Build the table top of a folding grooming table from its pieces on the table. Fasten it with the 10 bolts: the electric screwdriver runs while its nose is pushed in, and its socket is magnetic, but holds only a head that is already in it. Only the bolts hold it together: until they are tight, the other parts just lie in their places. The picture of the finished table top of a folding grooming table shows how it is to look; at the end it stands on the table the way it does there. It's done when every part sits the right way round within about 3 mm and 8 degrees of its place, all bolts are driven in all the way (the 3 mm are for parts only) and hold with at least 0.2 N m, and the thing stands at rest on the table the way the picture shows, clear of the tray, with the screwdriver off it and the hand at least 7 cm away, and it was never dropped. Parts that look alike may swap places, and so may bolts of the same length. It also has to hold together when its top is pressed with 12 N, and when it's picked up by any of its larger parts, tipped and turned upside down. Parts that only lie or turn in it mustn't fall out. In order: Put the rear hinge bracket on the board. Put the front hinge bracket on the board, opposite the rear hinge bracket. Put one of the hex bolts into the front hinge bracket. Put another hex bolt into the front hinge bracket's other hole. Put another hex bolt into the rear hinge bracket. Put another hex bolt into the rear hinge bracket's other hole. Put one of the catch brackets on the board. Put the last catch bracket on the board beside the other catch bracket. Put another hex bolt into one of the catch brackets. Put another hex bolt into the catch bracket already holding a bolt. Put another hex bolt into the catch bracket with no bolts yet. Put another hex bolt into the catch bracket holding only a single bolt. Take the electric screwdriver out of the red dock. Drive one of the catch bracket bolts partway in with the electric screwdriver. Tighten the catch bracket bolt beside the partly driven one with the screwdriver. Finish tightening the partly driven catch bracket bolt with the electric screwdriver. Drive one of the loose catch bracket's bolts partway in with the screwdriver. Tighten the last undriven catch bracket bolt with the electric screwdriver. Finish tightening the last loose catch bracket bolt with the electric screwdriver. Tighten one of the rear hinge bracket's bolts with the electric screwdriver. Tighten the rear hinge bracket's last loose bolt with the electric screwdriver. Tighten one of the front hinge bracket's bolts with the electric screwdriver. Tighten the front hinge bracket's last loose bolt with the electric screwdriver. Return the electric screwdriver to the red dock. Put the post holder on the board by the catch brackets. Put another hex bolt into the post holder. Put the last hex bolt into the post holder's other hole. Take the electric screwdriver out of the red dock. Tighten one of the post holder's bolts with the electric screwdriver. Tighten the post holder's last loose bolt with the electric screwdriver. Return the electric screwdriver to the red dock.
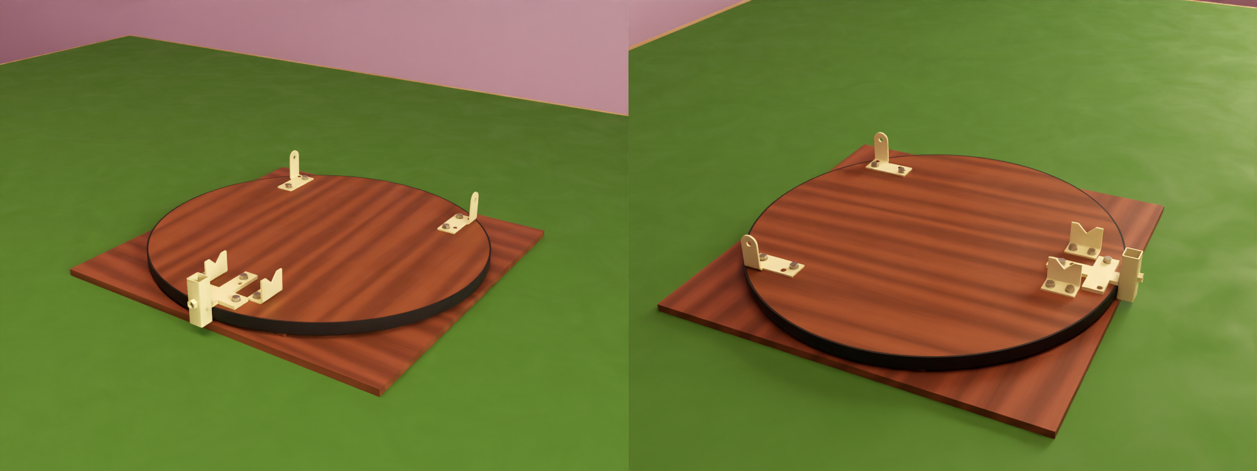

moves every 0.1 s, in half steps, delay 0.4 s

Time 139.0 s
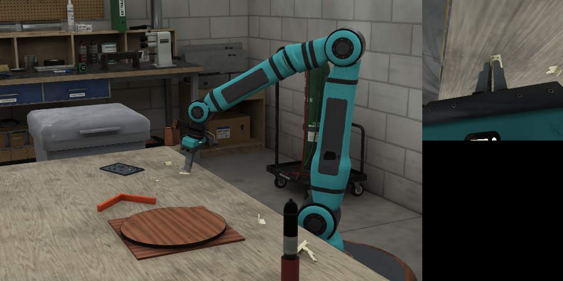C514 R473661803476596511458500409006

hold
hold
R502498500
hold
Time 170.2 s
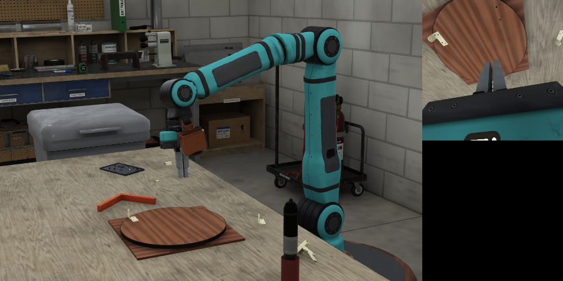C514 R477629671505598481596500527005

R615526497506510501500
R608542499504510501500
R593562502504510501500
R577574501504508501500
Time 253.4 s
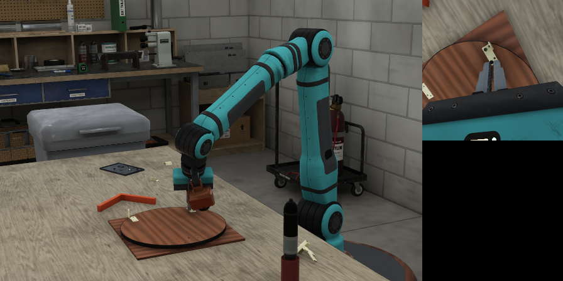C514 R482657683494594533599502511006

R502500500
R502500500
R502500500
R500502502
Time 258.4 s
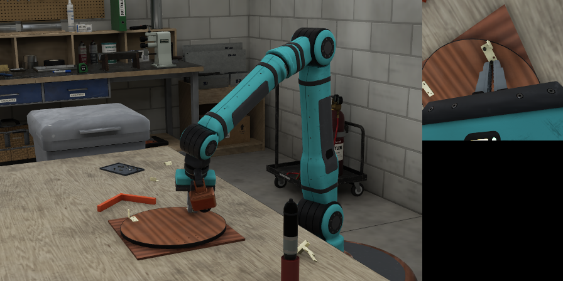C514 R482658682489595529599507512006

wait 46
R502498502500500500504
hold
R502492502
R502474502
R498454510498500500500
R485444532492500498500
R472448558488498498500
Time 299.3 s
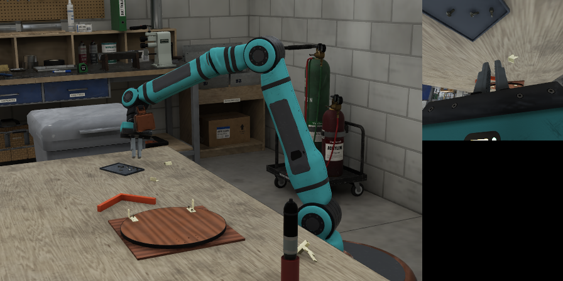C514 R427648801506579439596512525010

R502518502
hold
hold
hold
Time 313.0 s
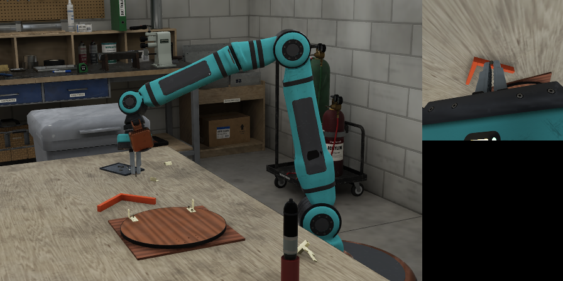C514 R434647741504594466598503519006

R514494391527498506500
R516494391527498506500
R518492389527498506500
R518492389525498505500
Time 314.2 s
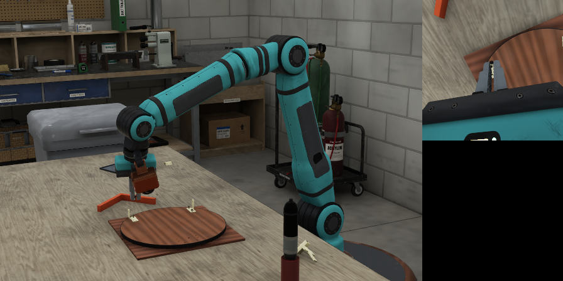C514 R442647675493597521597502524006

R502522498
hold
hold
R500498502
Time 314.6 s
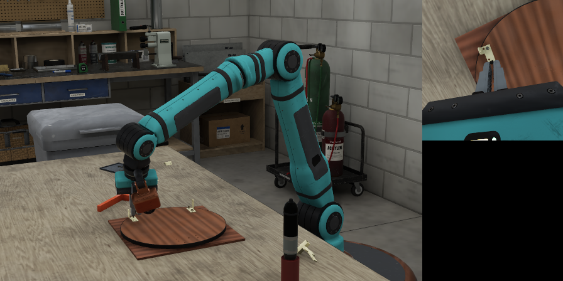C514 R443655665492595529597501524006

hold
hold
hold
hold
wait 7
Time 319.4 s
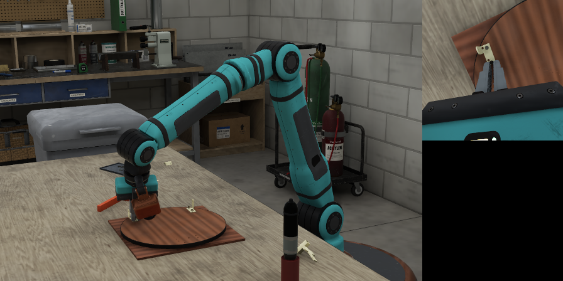C514 R443657665491595530597501525006

R502500502
hold
R502498502
hold
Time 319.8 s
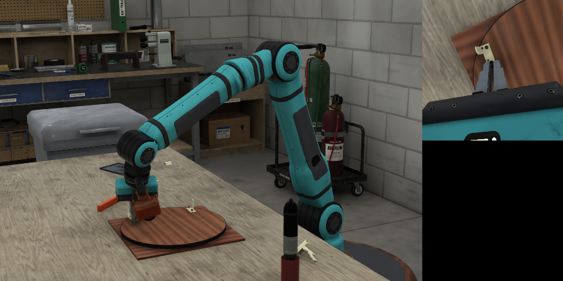C514 R443658665491595530597501525006

hold
hold
hold
hold
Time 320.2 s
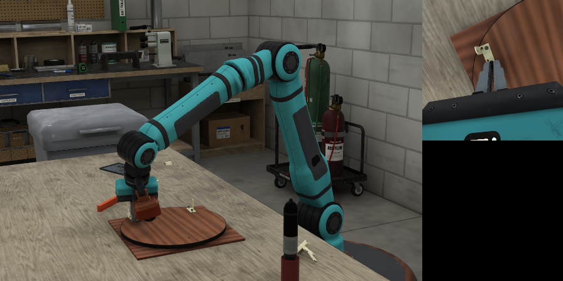C514 R443659665491595530597501525006

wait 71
R500498502500502500504
hold
R501490504
R502472509
R504454523500498500500
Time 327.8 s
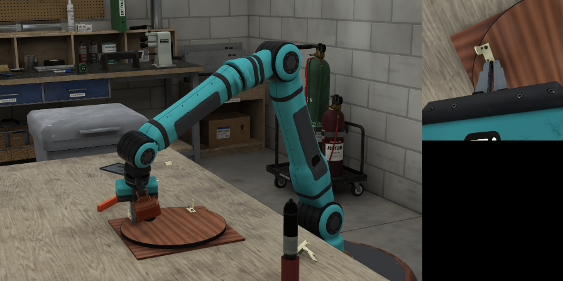C514 R443659665491595530597501525006

R505452558500492500500
R506460593500486502500
R507476616499480504500
R508486622501476504500
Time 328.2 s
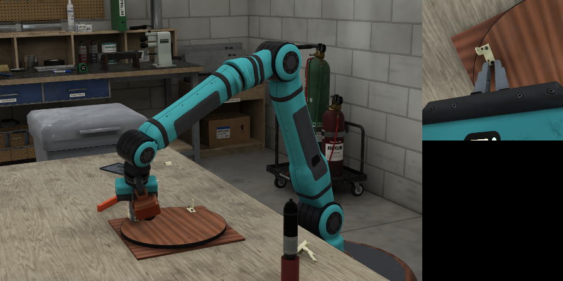C514 R443657666492595530597501524010

R510492622503474505500
R510492624503472505500
R508494624503472505500
R505496626505472505500
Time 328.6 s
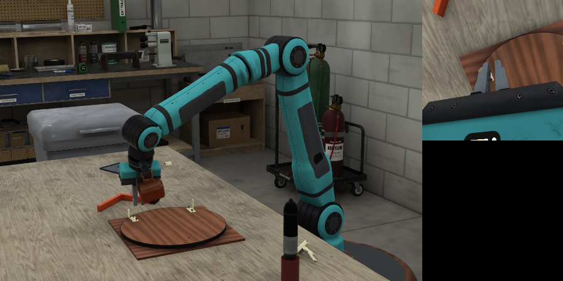C514 R444650680488595529595502532010

R506498624505472505500
R506498622507470505500
R506498622507470505500
R508498622507472507503
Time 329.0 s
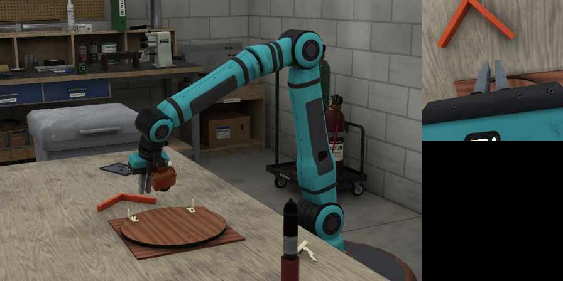C514 R445649703481594527588504548010

R510498624507472507500
R512496625509472506495
R510498624509474506500
R506500622509476506500
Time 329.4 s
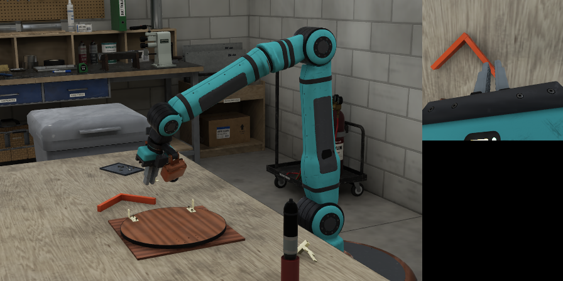C514 R446649723474593527578504562010

R507502618509478506500
R507506609509478506500
R506518591509482506500
R503528568507486504500
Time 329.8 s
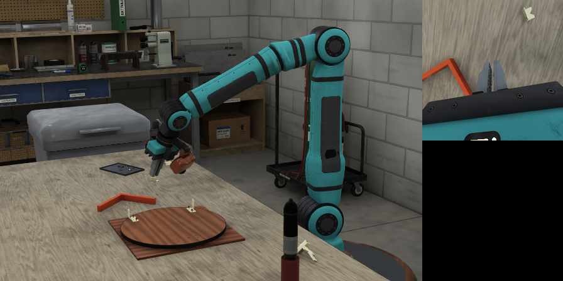C514 R448649749464590525563504577007

R498534542
R493532525
R496520511
R499506504502500502500
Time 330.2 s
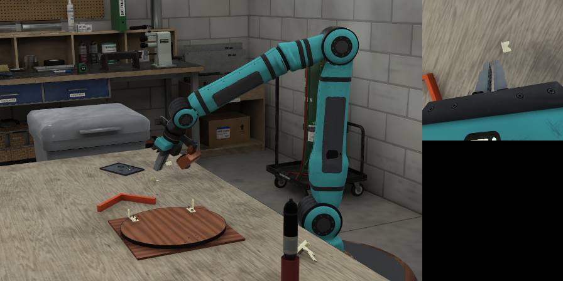C514 R449651770458587524552502586007

hold
hold
hold
hold
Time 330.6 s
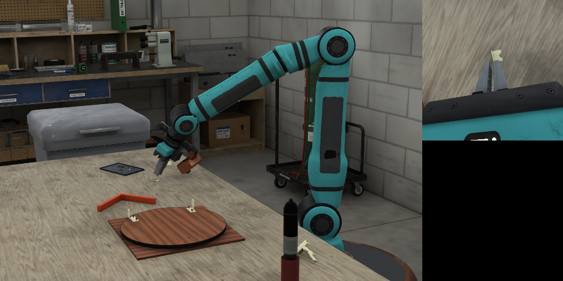C514 R448657775457587524549500587007

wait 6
R500504502
R495516507
R490524510
R490524510
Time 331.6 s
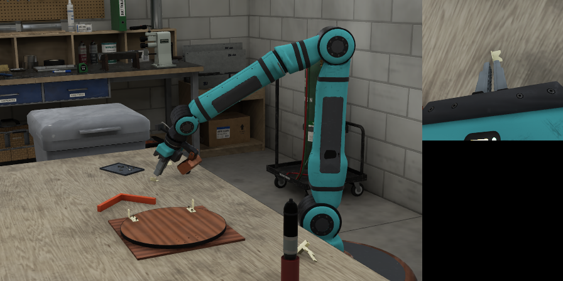C514 R448657776456586524549500587007

R495516505
R500506502
hold
hold
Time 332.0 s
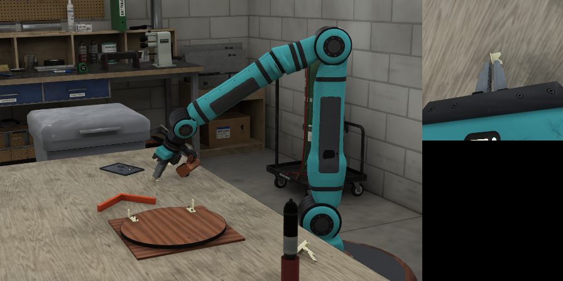C514 R447660777456586524549500587007

R502498500500500500494
hold
hold
hold
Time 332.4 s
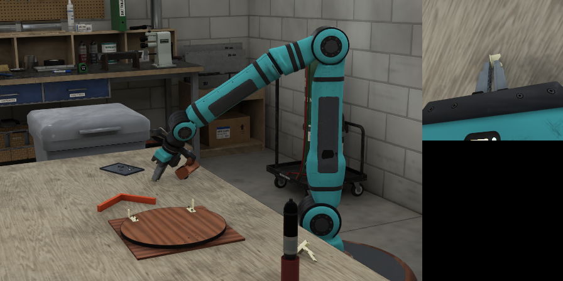C514 R446662777456586524549500587007

hold
hold
hold
hold
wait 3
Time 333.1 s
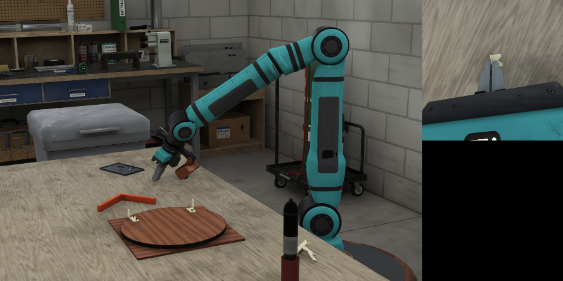C514 R446662777456586524549500587001

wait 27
R500492500496502499500
R500478500490504498500
R500472500481506494500
R500476500471510490500
R500488500464514489500
R500492500462516488500
R502492500460516486500
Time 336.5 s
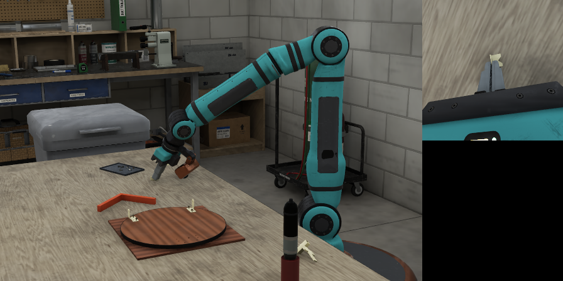C514 R446661777456587524549501587001

R500490500462514484500
R500492500462514484500
R500494502463514482500
R502494502463516482500
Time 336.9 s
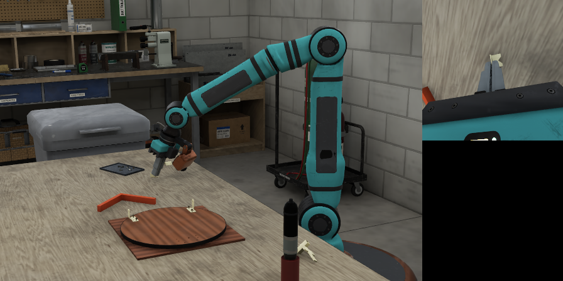C514 R446658778464593508557516580001

R500492500463516480500
R500494500465516481500
R500494502466514479500
R500494502466514479500
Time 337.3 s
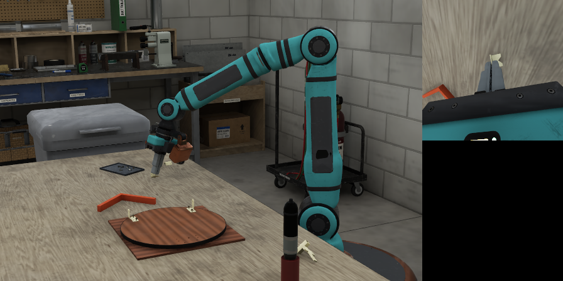C514 R445657778474596487567528569001

R500494502466514477500
R500496502466514475500
R499498504466514475500
R499498504466514475500
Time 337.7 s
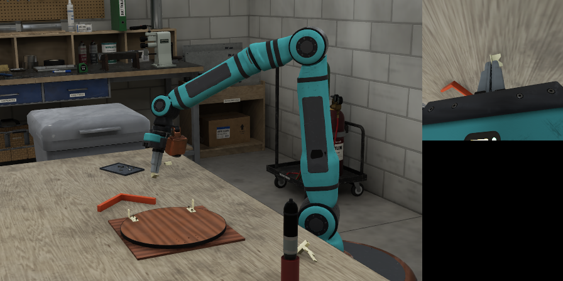C514 R445657779483593468577533554001

R499498504467512473500
R499498504469512471500
R499498504469510471500
R500498502469510471500
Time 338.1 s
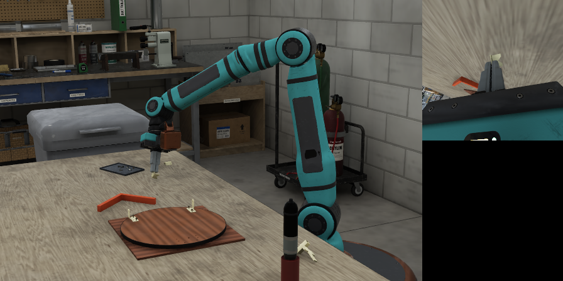C514 R445656779494586449587530540001

R499498504469510471500
R499500504469510469500
R500502502469508469500
R500508502475506473500
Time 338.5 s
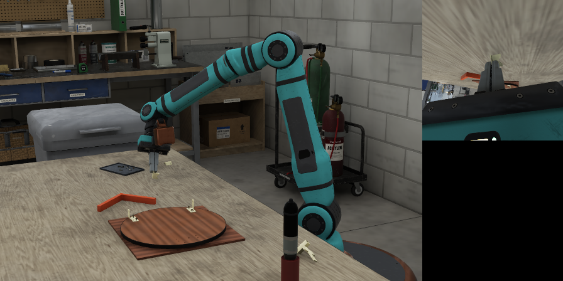C514 R444656780503574432594520527001

R502514502
R502514502493500493500
hold
R502504500
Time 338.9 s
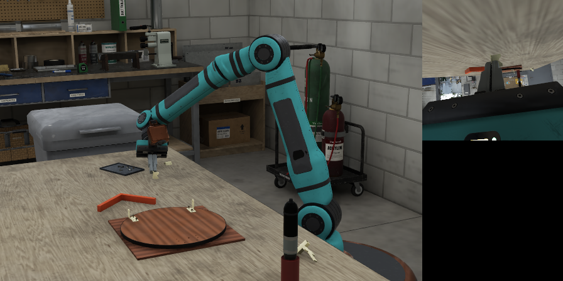C514 R444657781510560420598508518001

R502502498
hold
hold
hold
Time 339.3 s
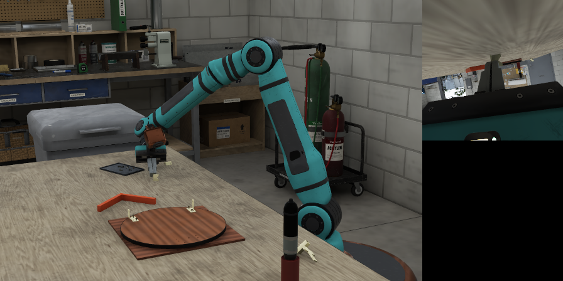C514 R444659781514550415599499516001

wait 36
R502502498502500500514
R502502498502500500507
hold
hold
hold
hold
R502496500
R501482515
R500468529502502500500
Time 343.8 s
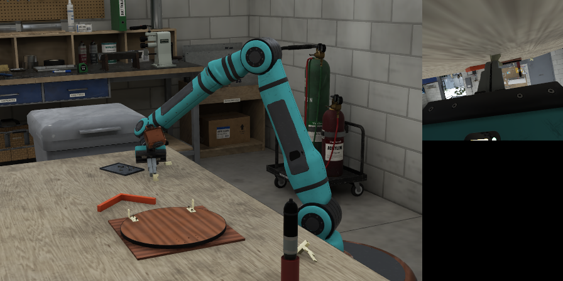C514 R444659781515550414599499516001

R505468527508512500500
R509476516517524497500
R514486503524532495500
R513490498524534495500
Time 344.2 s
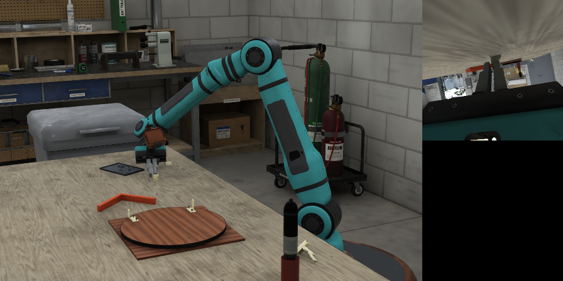C514 R444660782515550415599499516006

R513494496524536495500
R511496496521538496500
R513496495519540498500
R511496494516540499500
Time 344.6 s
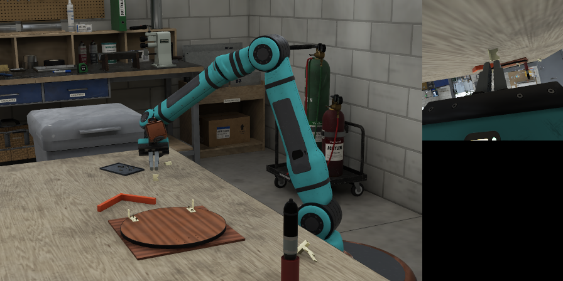C514 R444655786505557418600496504006

R511496494514542501500
R509496494512542502500
R509498496510542502500
R509498496509542504500
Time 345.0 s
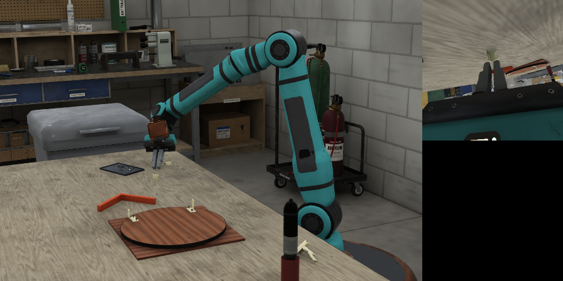C514 R446654785488568427598494479006

R509498496507544505500
R511496494505544507500
R511496494502542509500
R511498494500542510500
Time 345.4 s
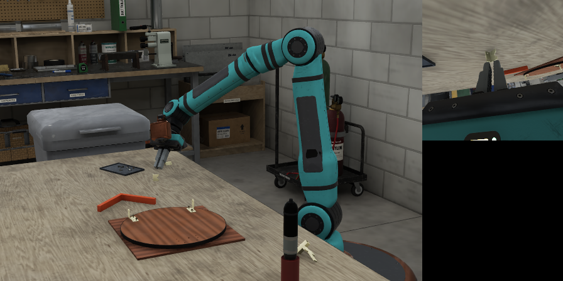C514 R448654784470573439589497454006

R509498496498542512500
R509498496497542514500
R511498494495540515500
R513498495493540515500
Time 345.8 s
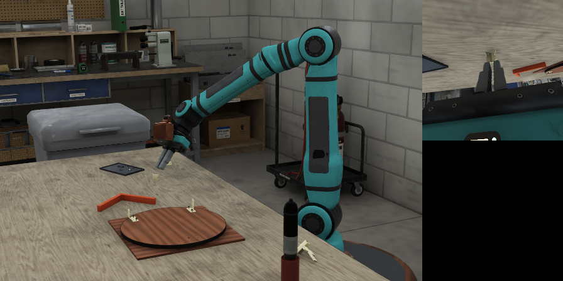C514 R449654784454574450574501433006

R512498492491538516500
R509498494490538518500
R509500494488536520500
R507504495488532520500
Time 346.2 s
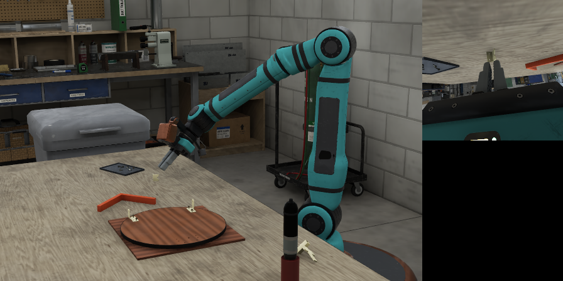C514 R451654783435568466551505414006

R499508496491524516500
R491512496494516511500
R488508498497508505500
hold
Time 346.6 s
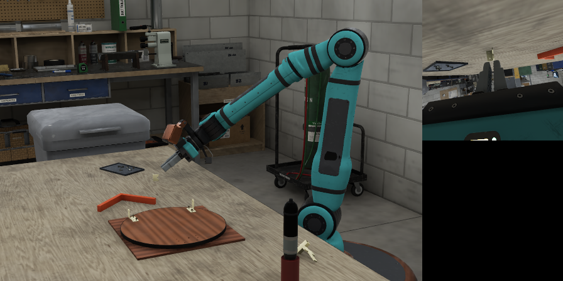C514 R452654782423559477531504405006

R500498500
hold
hold
hold
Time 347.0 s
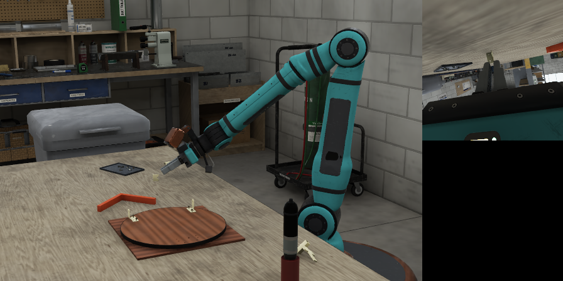C514 R452656781415551486517500401006

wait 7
R493502496
R481510494500502502500
R475514493
R479512494
R486504497
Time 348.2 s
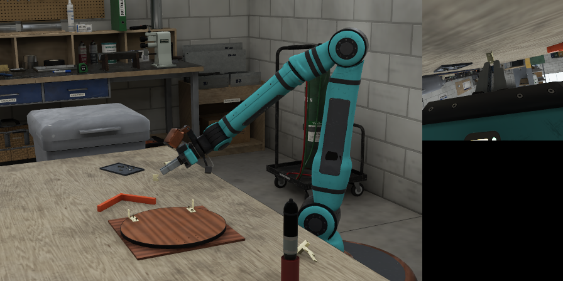C514 R451657781415551486516500401006

hold
hold
R502498498500500500494
hold
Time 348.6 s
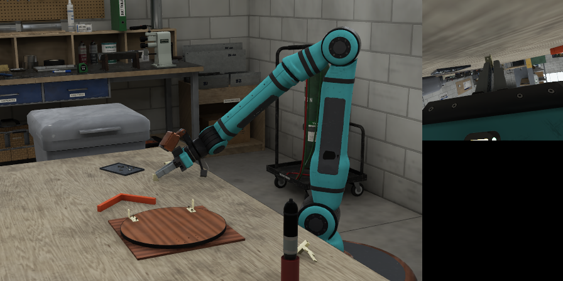C514 R447659780414550487515500401006

hold
hold
hold
hold
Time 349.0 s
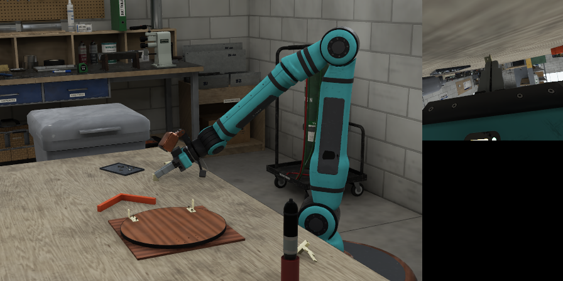C514 R446659779414550487515500401000

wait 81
R502490498
R504470493504498499500
R506448481509496498500
R511432465517494495500
R515432458522492492500
R514444450524492493500
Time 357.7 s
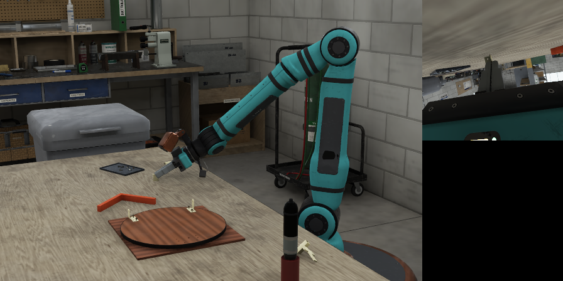C514 R446659779414550487515500401000

R512460449522492494500
R512476451520492494500
R511482457515494495500
R510488461513494495500
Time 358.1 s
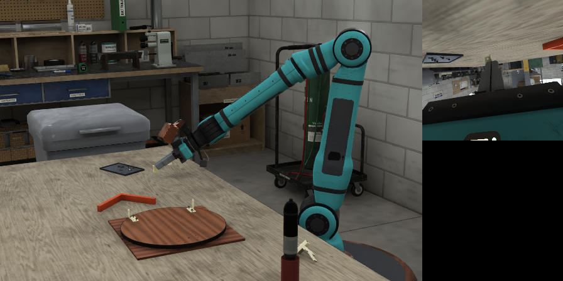C514 R448649774416554489519509402000

R511492464513494495500
R509494465513494496500
R509494463511494496500
R510494461511494494500
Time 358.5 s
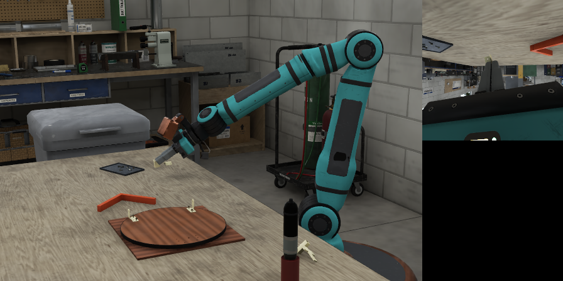C514 R449643765419558492524521405000

R512496460513494495500
R514496452518492493500
R514498440522490492500
R515496424529486489500
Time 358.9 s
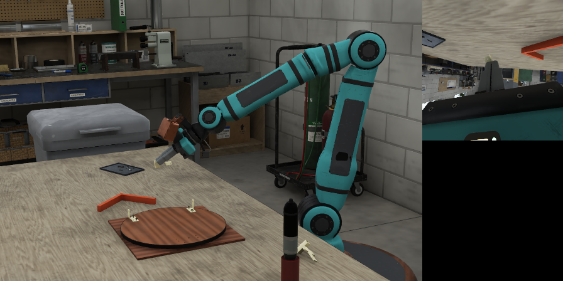C514 R450642758420560494528527408000

R518496412533484488500
R521498404536482485500
R524500403534480482500
R522500402534478482500
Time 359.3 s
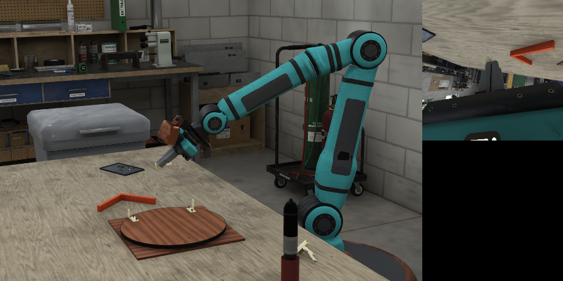C514 R452641750423564496533534412000

R521500404534478482500
R521496404533478480500
R523498405533478480500
R521498404531476478500
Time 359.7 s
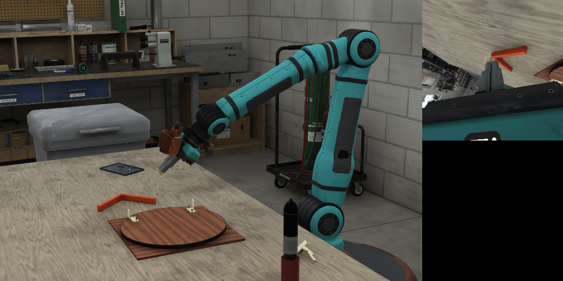C514 R455641733429570503545548425000

R521500404531476478500
R521502404531476478500
R522502402529476477500
R521502404529474475500
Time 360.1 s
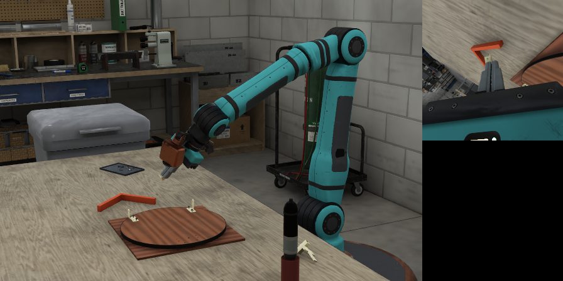C514 R460641713437577511562558447000

R521500404528474473500
R523500405528474473500
R524498403526474475500
R524498401526474475500
